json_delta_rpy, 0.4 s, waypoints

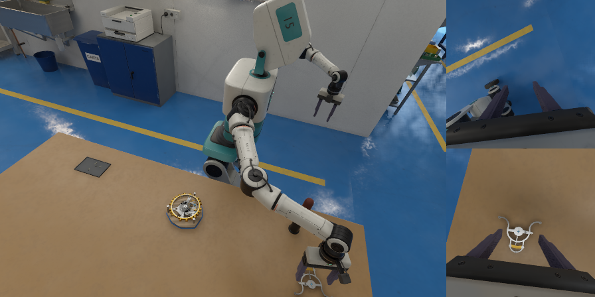R 467 -645 63, 4 -8 -100, -98 -20 -3, 100. L 458 261 170, 0 0 -100, 96 -30 0, 68. Base. Camera 182 -1046 954, -17 71 -68, 95 30 7

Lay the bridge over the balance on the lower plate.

{"right": {"position": {"x": 2.8, "y": -1.8, "z": -43.9}, "rotation": {"roll": -0.1, "pitch": -0.1, "yaw": 0.4}}, "left": {"position": {"x": -0.1, "y": -0.2, "z": 0.3}}}
